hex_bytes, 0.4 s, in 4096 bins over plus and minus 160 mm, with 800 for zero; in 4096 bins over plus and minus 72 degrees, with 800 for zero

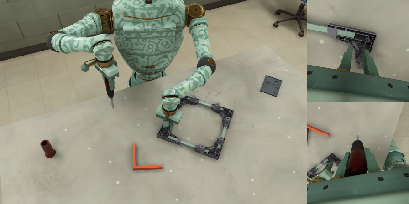R -191 804 808, 0 100 0, -66 0 75, 32. L 72 1024 741, 0 100 0, -90 0 43, 24. Base. Camera 1086, 0 75 66, 100 0 0

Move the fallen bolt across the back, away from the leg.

800800800800800800FFF7FF7F98AD80B7F6801F6B800800800
